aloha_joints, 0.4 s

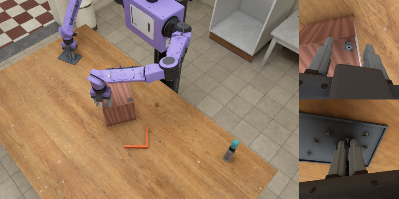R joints 99 78 44 101 -78 -52 -8, 429 -425 777, 11 10 -99, -68 73 0, 8. L joints 100 38 75 83 -51 -100 116, 574 196 985, 0 0 -100, 67 -75 0, 56. Torso joints 782. Base. Camera 929 951 2122, -39 -44 -81, -74 67 0
[1.743, 0.667, 1.315, 1.454, -0.885, -1.737, 2.023, 0.60, 1.723, 1.359, 0.762, 1.754, -1.363, -0.914, -0.143, 0.08, 0.782, 0.000, 0.000, 0.000]

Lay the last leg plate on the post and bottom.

[1.772, 0.885, 1.340, 1.565, -0.873, -1.816, 1.956, 0.60, 1.715, 1.351, 0.760, 1.748, -1.364, -0.902, -0.146, 0.10, 0.785, 0.000, 0.000, 0.000]
